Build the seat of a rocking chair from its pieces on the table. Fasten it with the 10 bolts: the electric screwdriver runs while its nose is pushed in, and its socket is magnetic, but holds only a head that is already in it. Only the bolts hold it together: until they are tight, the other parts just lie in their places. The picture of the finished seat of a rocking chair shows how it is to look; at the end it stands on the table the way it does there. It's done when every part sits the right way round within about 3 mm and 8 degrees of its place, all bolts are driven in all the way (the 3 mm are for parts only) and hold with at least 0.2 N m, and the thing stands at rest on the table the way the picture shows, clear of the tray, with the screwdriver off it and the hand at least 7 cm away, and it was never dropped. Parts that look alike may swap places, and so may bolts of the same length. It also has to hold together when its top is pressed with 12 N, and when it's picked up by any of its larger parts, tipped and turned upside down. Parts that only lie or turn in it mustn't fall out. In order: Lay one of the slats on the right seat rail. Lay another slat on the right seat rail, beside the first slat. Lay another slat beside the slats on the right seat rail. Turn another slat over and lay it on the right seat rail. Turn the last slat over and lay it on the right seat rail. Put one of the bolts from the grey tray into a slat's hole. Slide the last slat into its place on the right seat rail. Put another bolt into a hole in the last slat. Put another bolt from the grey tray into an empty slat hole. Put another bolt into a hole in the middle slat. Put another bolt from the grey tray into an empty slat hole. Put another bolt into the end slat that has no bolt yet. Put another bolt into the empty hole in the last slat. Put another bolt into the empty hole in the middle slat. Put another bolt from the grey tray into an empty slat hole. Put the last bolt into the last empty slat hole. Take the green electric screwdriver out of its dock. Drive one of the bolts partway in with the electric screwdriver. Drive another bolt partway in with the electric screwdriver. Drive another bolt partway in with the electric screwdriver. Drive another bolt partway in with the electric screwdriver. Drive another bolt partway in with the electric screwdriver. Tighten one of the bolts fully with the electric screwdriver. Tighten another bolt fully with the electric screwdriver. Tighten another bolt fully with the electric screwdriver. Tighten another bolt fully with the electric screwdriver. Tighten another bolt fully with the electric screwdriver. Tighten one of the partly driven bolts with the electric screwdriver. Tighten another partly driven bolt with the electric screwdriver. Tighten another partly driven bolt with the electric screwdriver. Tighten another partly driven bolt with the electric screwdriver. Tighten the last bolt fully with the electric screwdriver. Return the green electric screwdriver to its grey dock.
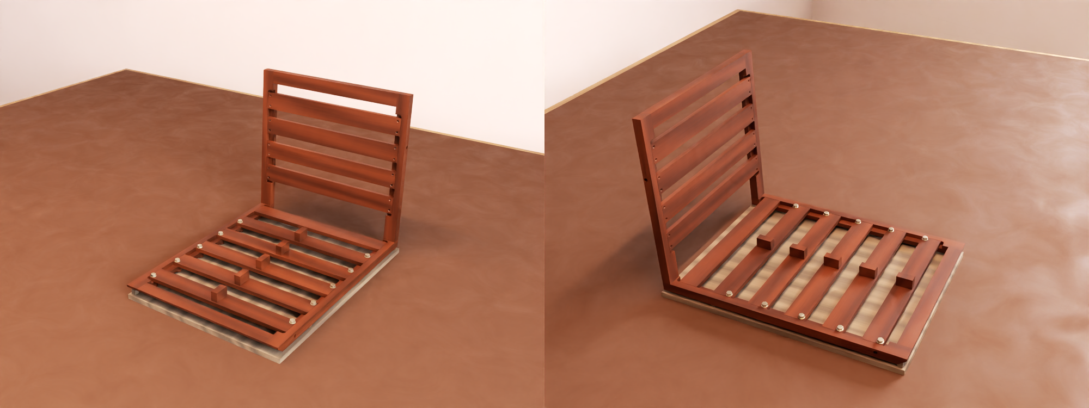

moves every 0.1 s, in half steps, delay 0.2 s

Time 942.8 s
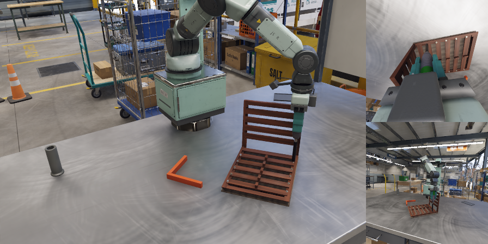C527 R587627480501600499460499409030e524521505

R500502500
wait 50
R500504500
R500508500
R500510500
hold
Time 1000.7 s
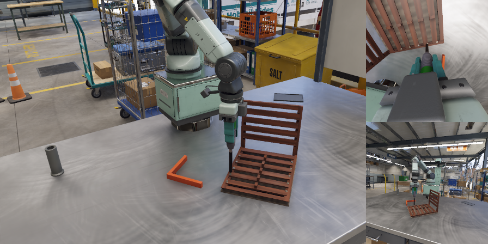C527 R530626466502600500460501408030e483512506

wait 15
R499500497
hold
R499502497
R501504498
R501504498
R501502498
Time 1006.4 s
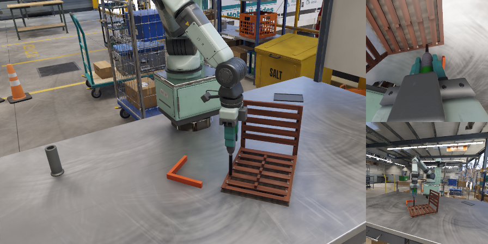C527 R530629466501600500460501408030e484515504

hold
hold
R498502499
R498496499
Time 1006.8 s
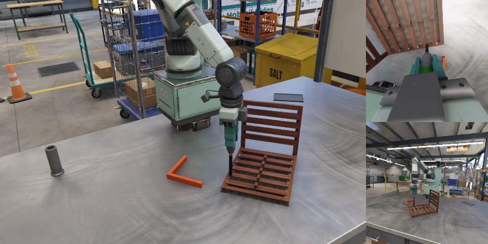C527 R530629466501600500460501408030e484515504

R498496499
hold
hold
hold
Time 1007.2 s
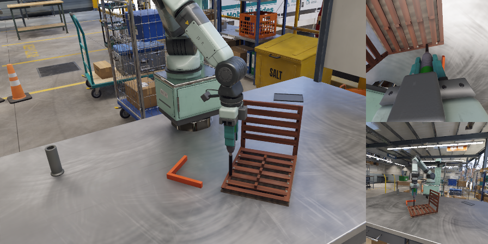C527 R530628466501600500460501408030e484514505

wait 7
R497500495504500499500e486514491
R495500488509500497500
R490502478517500493500
R487504468525500489500
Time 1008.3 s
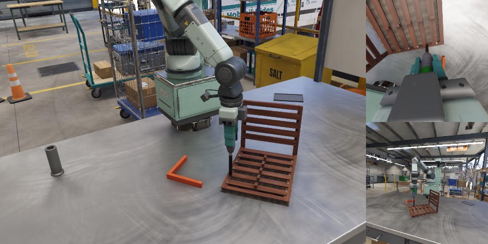C527 R530628465502600502460502408030e482515504

R485506463530500486500
R485508463527500488500
R486510464525502487500
R488510467523502488500
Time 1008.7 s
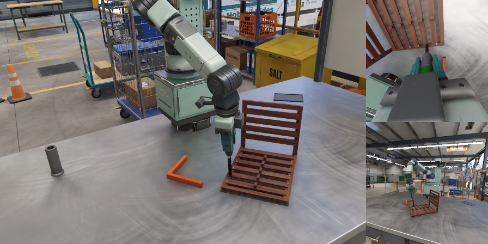C527 R527629459510597521461523411030e474528497

R490508472520500492500
R492506479515500492500
R495500490508500494500
R499494496
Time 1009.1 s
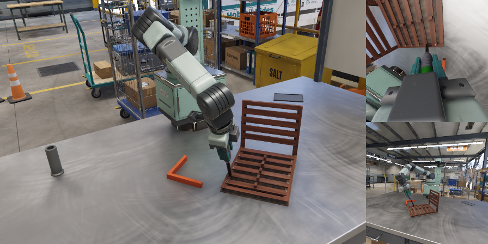C527 R525631453518590539463543418029e474543491

R500488500497500501500
R499482504492500504500
R501476509480500508500
R505476512470500514500
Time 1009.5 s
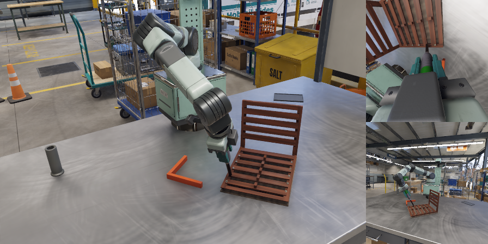C527 R524630451520589542464546419030e474545491

R508478515465500516500
R507482517463500515500
R508488515466500514500e519434533
R505496512474500510500
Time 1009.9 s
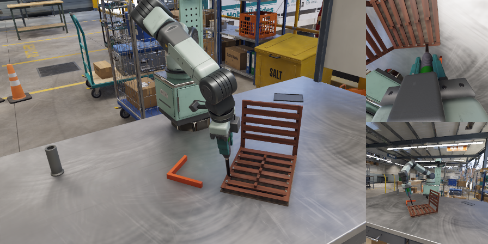C527 R525626454511597523461526411030e474530497

R502502507481500506500
R499504502487500506500
hold
hold
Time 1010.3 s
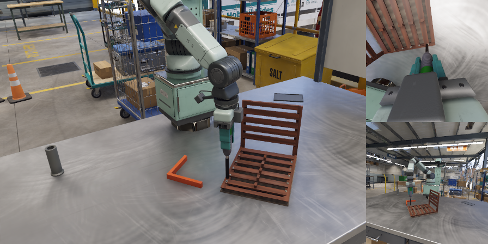C527 R526625456503600502460503408030e478518503

hold
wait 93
R500500500
R498502499
R500504500
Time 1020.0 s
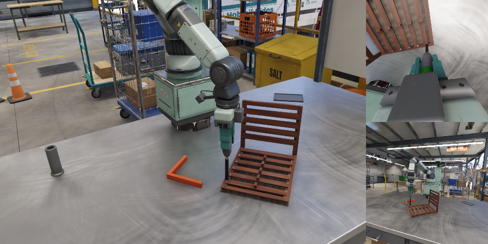C527 R526626456501600500460500408030e479518503

R500504500
R499504502
R499504502
R500504500
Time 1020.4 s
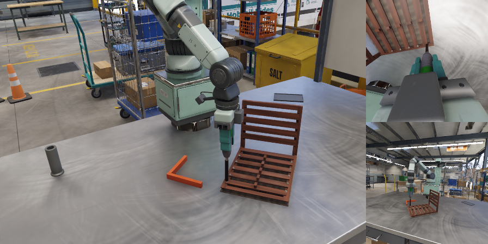C527 R526627456501600500460500408030e479518503

R502506501
R501508503
R501508503
hold
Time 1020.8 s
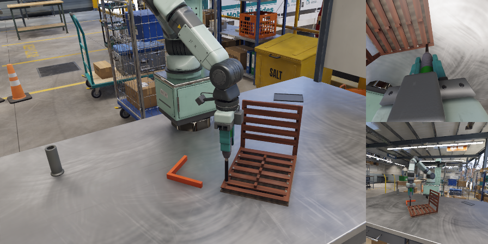C527 R526627456501600500460500408030e479518502

R500508500
R500510500500500500500
hold
R500508500
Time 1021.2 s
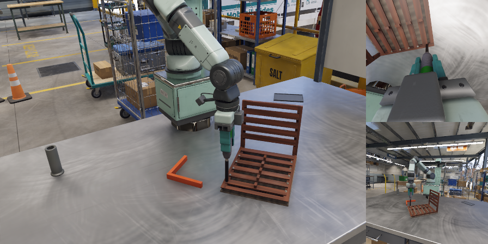C527 R526628456501600500460500408030e480518502

hold
hold
hold
hold
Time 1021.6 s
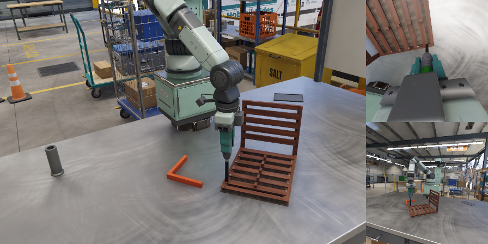C527 R526628456501600500460500408030e480519502

hold
R498508499
hold
hold
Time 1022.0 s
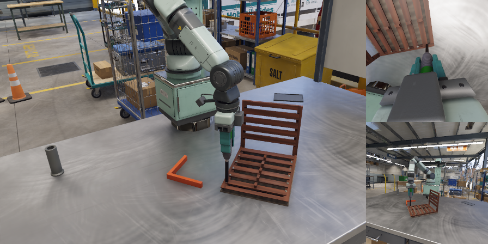C527 R526628456501600500460500408030e480519502

hold
hold
hold
hold
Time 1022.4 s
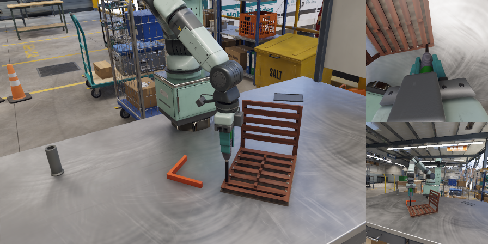C527 R526629456502600500460501408030e479519502

R500506500
R500508500
hold
hold
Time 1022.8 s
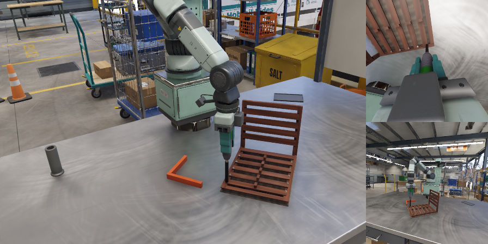C527 R526629456501600500460500408030e480519502

hold
hold
R498508499
hold
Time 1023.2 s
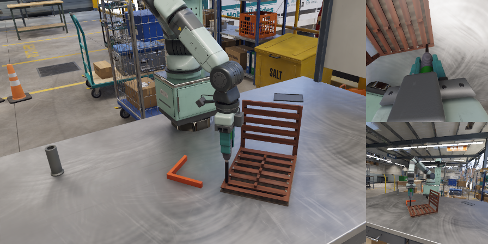C527 R526629456501600500460500408030e480519502

hold
hold
hold
hold
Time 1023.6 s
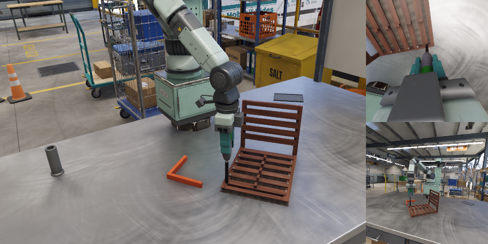C527 R526629456502600500461501408030e480520501

hold
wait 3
R500504500
R500500500
R498498499
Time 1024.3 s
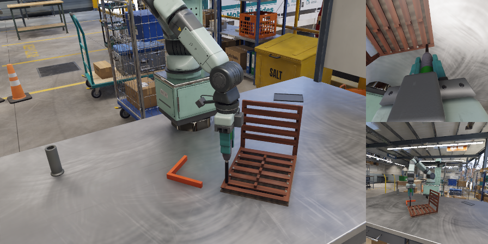C527 R526629456502600500460501408030e480520501

R498500499
hold
hold
hold
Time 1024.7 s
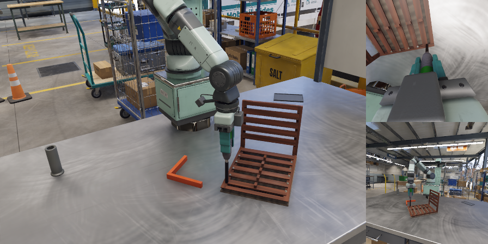C527 R526628456502600500460501408030e479519502

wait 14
R499502497500500500500
R496502492505500497500
R493502483512500495500
R488504473521500492500
R486506466526500490500
R485508463527502488500
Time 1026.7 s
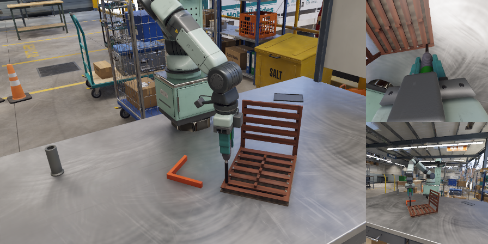C527 R525628454504600505460507408030e477522500

R485508463525502487500
R486510464525500487500
R490510467523500488500
R492510474518500491500
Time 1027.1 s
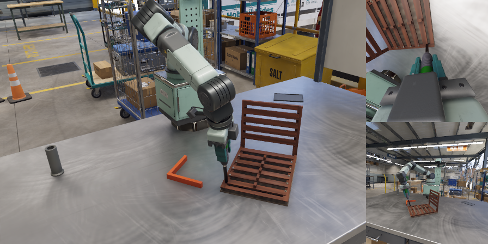C527 R522630447513595528462531413030e474539493

R493506483513500494500
R497500491
R499490496503500499500
R498478499
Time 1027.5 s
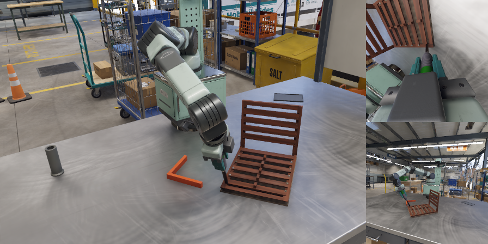C527 R520632442520588542465547419030e478553488

R491468501499502502500
R472456503498508506500
R448452504496514511500
R422454506494520517500
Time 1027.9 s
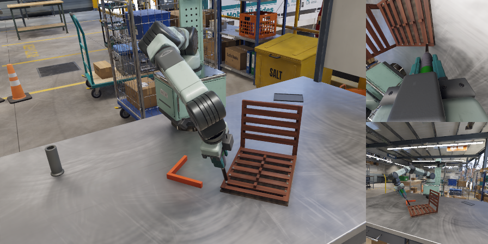C527 R519628441520588543464547419030e478551488

R406464510493524521500e449442534
R396470515494528523500
R399476520494528523500
R395478525494530525500
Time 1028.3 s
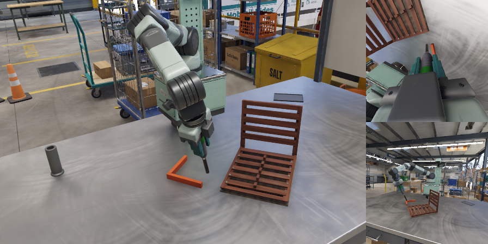C527 R503618443515592536447538424030e468538495

R398480528494530523500
R400482529494530523500
R402482529495530522500e472460541
R400482531496532520500
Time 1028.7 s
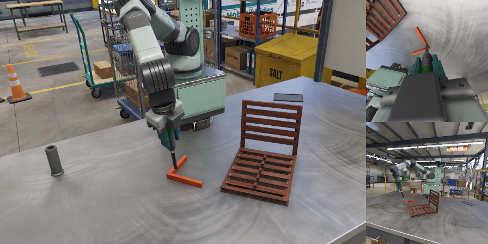C527 R481614448505595529426523437030e460526504

R402482531496532518500
R402482531494532517500
R404480530495532515500
R403478532494534513500
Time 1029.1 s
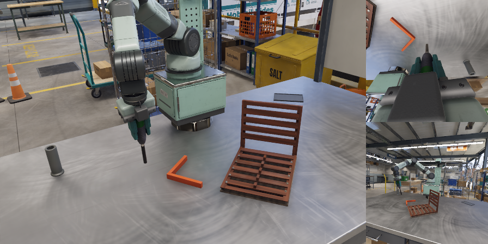C527 R459610455497597526411509456030e454518513

R405478532494534511500e472482539
R404480530493532508500
R404482530492532506500
R404480530492534506500
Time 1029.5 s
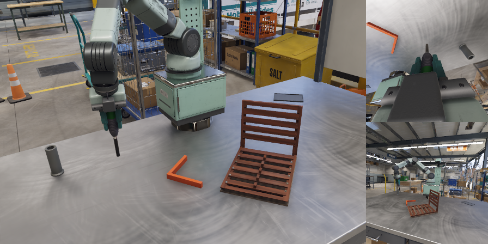C527 R437606462493597522402498480030e449512521

R402480529490532505500
R407482529489530503500
R405482534489532501500
R408486537489532501500e463508536
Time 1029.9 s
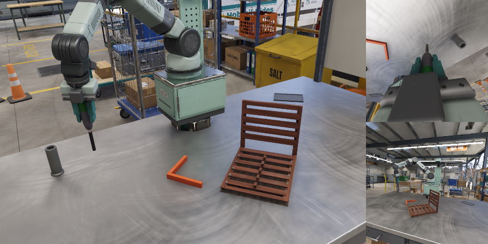C527 R416602468495598517400494505030e443511529

R407488541489532501500
R407490546487530500500
R416492544487528500500
R423496544489526501500
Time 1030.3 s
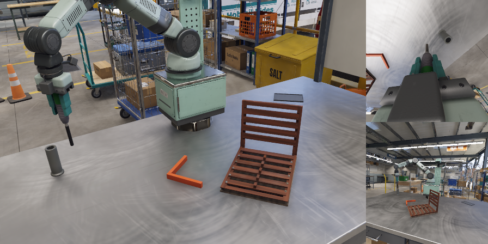C527 R395599476498599510405495530030e435512536

R432500541491522501500
R450508530494516500500
R463512524496512501500
R479516512496508501500
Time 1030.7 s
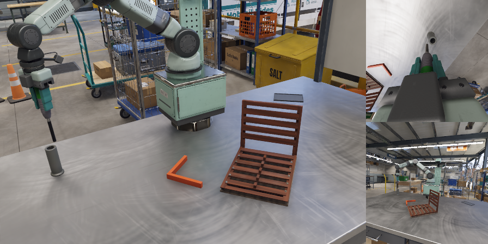C527 R378599486499600502412498548030e429514544

R492514504
hold
R500500500
hold
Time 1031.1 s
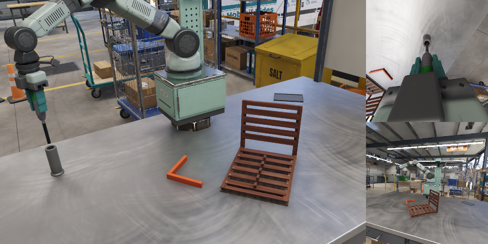C527 R373602489499600499416500554030e427516545

R500498500
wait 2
R500504500
R498514499
R498526499
R500536500
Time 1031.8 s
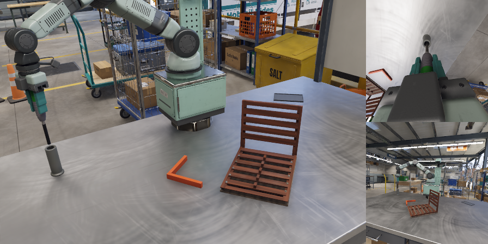C527 R373603489498600499416499554030e427516545

R502546501
R502554501e484524497
R502556501
R502556501
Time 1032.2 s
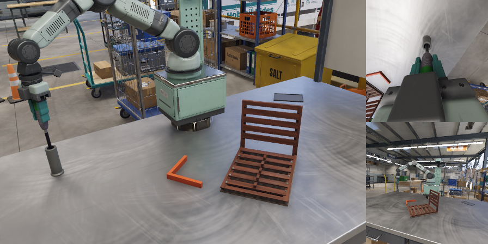C527 R373612489499600499416499554030e425519544

R500550500
R497544501
R498534499
R500526500
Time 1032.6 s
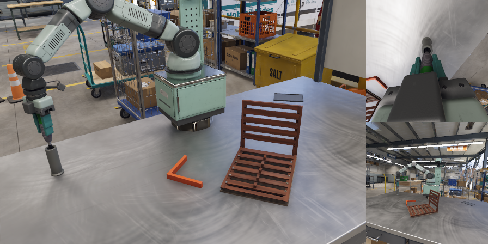C527 R373624489499600499416499554030e422525543

R500516500
hold
hold
hold
